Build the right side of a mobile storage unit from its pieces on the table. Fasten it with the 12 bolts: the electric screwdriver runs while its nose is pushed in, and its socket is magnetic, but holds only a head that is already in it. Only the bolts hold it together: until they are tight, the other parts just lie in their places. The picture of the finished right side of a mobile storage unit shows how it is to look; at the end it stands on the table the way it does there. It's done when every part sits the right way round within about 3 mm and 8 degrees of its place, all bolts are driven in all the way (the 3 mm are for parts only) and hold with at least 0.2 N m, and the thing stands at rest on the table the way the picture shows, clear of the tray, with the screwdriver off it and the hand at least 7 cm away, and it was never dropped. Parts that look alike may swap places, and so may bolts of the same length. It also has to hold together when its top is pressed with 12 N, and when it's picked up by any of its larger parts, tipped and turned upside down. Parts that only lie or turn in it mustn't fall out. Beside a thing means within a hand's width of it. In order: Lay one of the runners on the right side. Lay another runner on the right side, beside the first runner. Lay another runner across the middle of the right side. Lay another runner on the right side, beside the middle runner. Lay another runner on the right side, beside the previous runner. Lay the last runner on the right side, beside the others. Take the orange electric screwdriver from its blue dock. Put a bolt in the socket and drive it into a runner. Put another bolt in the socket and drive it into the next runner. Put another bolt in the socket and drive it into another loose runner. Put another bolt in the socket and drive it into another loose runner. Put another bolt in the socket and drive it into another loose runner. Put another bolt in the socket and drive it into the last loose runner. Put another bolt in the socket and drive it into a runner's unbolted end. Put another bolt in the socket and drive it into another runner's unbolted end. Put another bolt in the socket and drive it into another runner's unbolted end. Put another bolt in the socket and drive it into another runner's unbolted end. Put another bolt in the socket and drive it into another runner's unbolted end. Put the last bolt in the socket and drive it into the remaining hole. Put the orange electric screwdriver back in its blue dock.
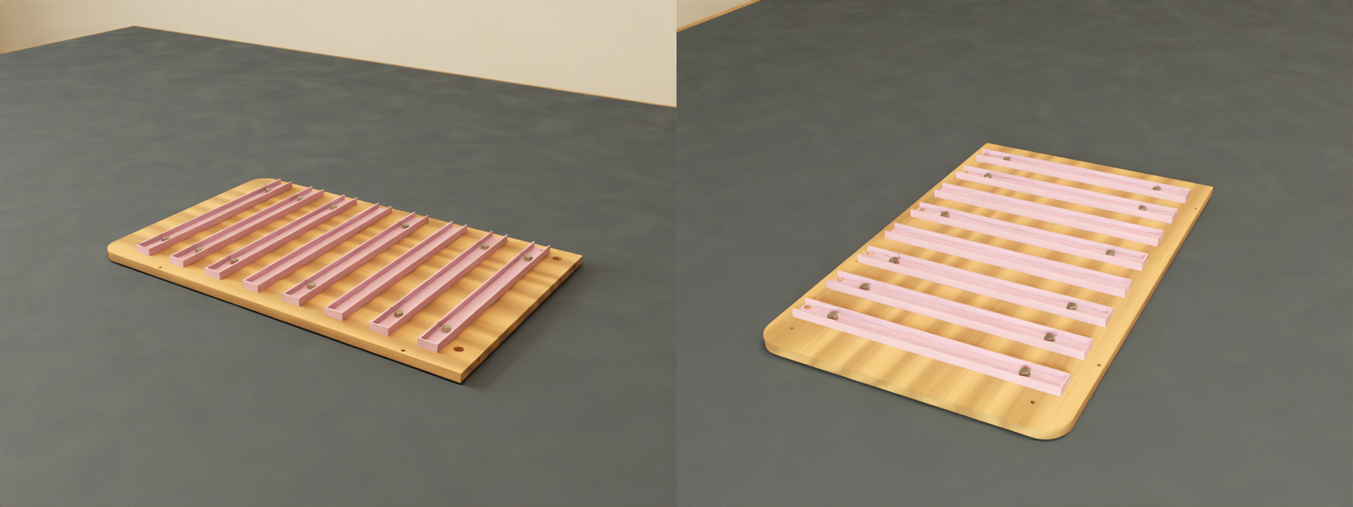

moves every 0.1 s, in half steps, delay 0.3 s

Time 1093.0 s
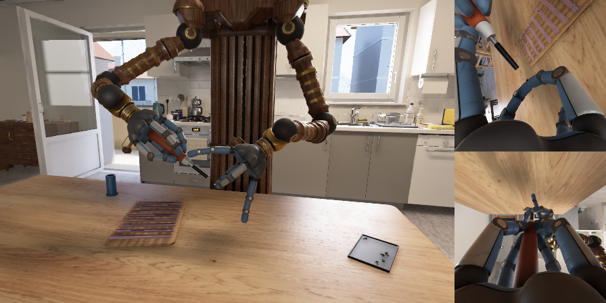C511 R461542445577560478560445558022t500480679i521500678m501521678r479501678e364484554 L492567438423559475489526596000t500507662i626500672m500492662r367500668e608527540

hold
Rm500460470
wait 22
Rt500529481
Lm501504497
hold
hold
hold
Rm499460470
hold
hold
Lm500504497
hold
hold
hold
hold
hold
hold
hold
hold
hold
hold
hold
hold
hold
L500498502t500499499i501500499m500503498
L494494503i503500498m500502498r496500497
L488486505i506500497r495500496
L483480509t500500499i507500496m500501499r494500495
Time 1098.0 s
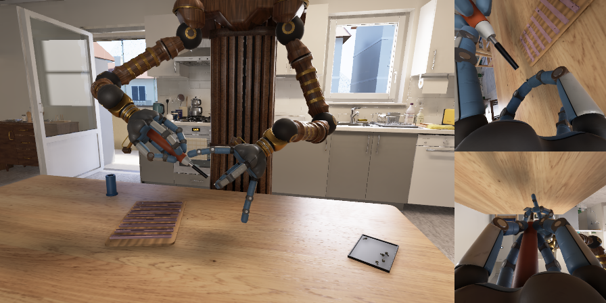C511 R461542445577560478560445558022t500480679i521500678m500521678r479501678e364484554 L492567438423559475489526596000t500507662i626500672m500492662r367500668e608527540

L483482509t500501500i507500496r494500495
L487486507i505500496r494500495
L492490505i505500496
L493492505t500499500i504500497r494500495
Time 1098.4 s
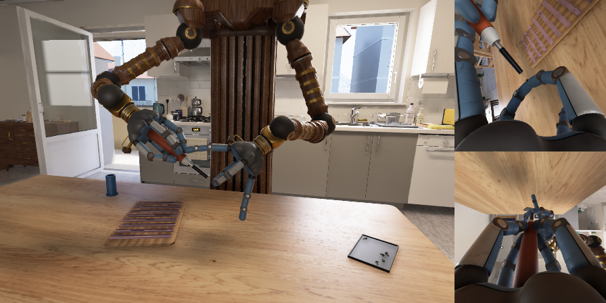C511 R461542445577560478560445558022t500480679i521500678m500521678r479501678e364484554 L489564439423559475489526596000t500507662i632500668m500492662r365500667e607528539

L496494504r494500495
L498494502i502500498
L498494502i501500499
L498496504
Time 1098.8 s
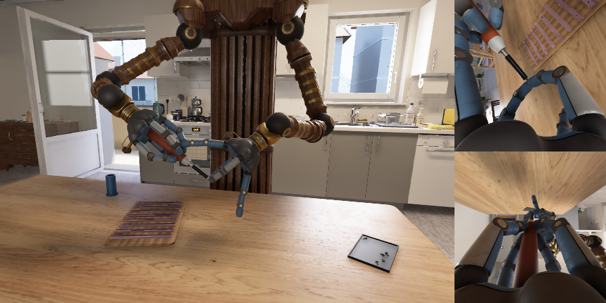C511 R461542445577560478560445558022t500480679i521500678m500521678r479501678e364484554 L487562439423559475489526596000t500507663i639500663m500492662r362500665e605528539

L500496504i502500499r496500497
Lm500501500
L502496502
hold
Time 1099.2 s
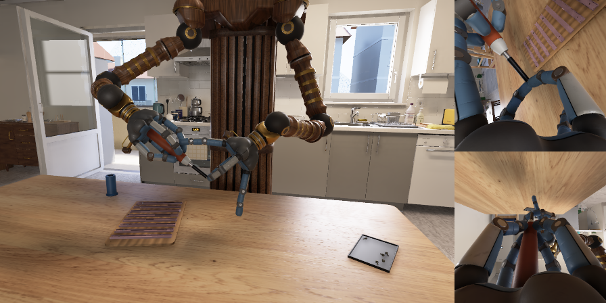C511 R461542445577560478560445558022t500480679i521500678m500521677r479501678e364484554 L486561440423559475489526596000t500507662i640500662m500492662r361500663e605528539

L500498504i501500499
hold
Lm500501499
Li499500500
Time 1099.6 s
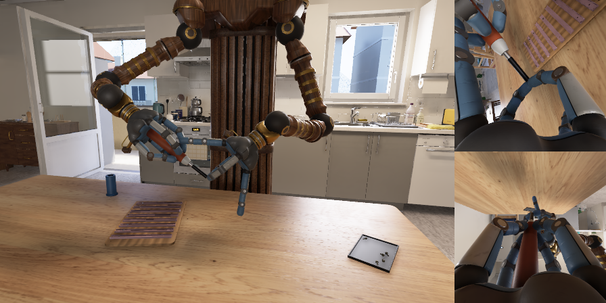C511 R461542445577560478560445558022t500480679i521500678m500521677r479501678e364484554 L486561440423559475489526596000t500507663i641500662m500492663r357500660e605528539

L502500502
L506504501
L510506501i501500500
L512506499
L512506499
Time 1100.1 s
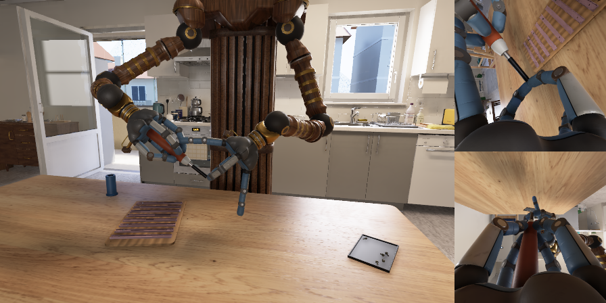C511 R461542445577560478560445558022t500480679i521500678m500521677r479501678e364484554 L486561440423559475489526596000t500507663i640500662m500492663r357500660e605528539

L512508499i500500499
L510506501i501500499
hold
Rm500460469
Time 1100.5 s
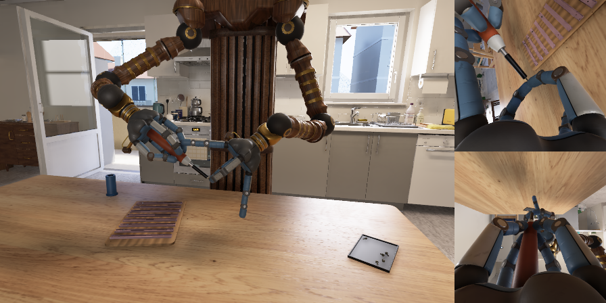C511 R462542445577560478560445558022t500480679i521500678m500521678r479501678e364484554 L488563439423559475489526596000t500507663i642500661m500492662r357500660e607528539

hold
hold
hold
hold
hold
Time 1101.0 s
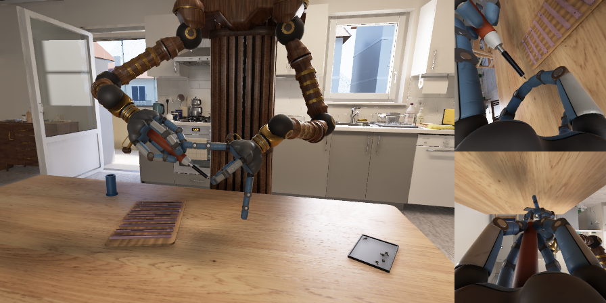C511 R461542445577560478560445558022t500480679i521500678m501521677r479501678e364484554 L489564439423559475489526596000t500507663i641500662m500492662r357500660e607528539

hold
hold
hold
hold
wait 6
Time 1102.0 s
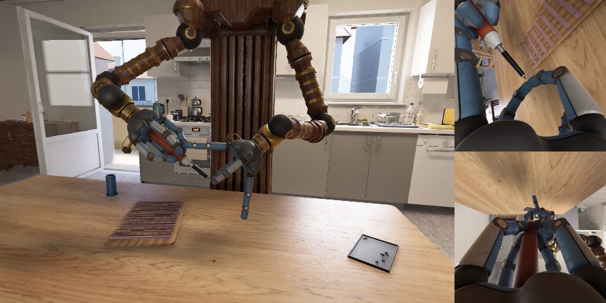C511 R461542445577560478560445558022t500480679i521500678m501521677r479501678e364484554 L489564439423559475489526596000t500507663i641500662m500492662r357500660e607528539

hold
hold
hold
hold
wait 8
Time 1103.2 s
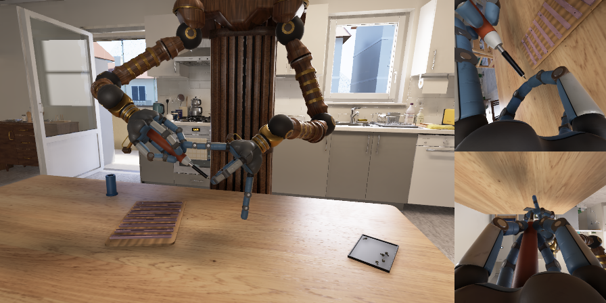C511 R461542445577560478560445558022t500480679i521500678m501521677r479501678e364484554 L489564439423559475489526596000t500507663i641500662m500492662r357500660e607528539

hold
hold
hold
hold
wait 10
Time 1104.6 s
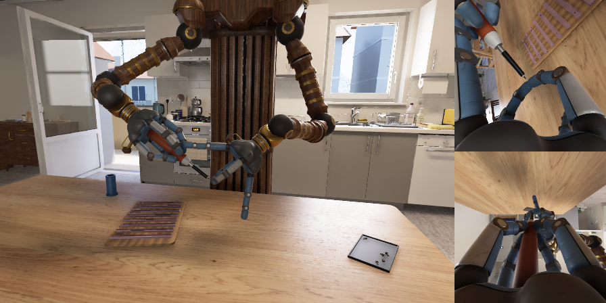C511 R461542445577560478560445558022t500480679i521500678m501521677r479501678e364484554 L489564439423559475489526596000t500507663i641500662m500492662r357500660e607528539

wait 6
Li504500497
Lt500501500i504500496m500499500r499500499
Lt500504500i504500496m500497500r498500498
Lt500505500i503500497m500496500r497500497
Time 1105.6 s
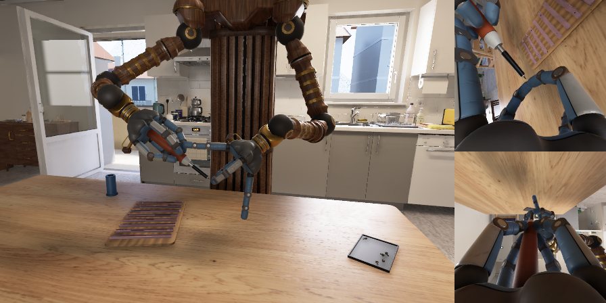C511 R461542445577560478560445558022t500480679i521500678m501521677r479501678e364484554 L489564439423559475489526596000t500507663i641500662m500492662r357500660e607528539

hold
Lm500498501
hold
hold
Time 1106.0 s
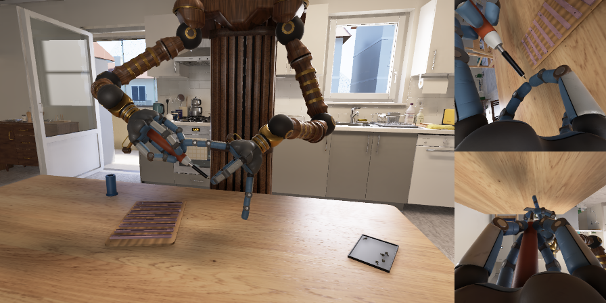C511 R461542445577560478560445558022t500480679i521500678m501521677r479501678e364484554 L489564439423559475489526596003t500511663i645500658m500489662r355500658e607528539

hold
hold
hold
Rm499459469
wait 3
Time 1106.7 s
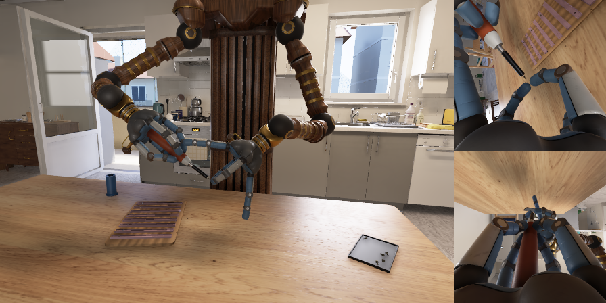C511 R461542445577560478560445558022t500480679i521500678m500521677r479501678e364484554 L489564439423559475489526596005t500512663i645500658m500488663r354500657e607528539

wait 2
R498494504 L510498501
R492492503500500502500 L520498502
R490498495501498510500 L538498499502498500500
R495506488502496522500 L555502495504496496500
R498512480502494528500 L571510488513490493500
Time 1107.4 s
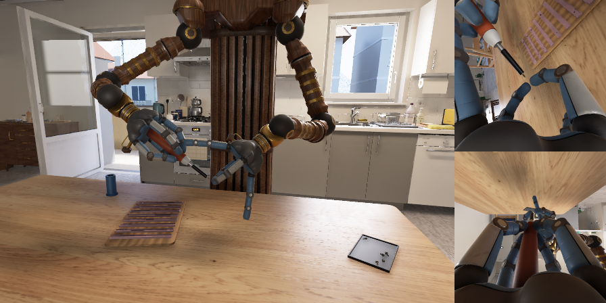C511 R460542445576561478561445558022t500480679i521500678m500521677r479501678e364483554 L492564439423559475489526596005t500512663i645500658m500488663r354500657e608527540

R498516476501494532500e500442428 L582518483519484488500
R498520474501494534500 L588522478521480484500
R496518476501494534500 L587522473523480484500
R496516476501494532500e521444426 L586522475523480484500e520482476
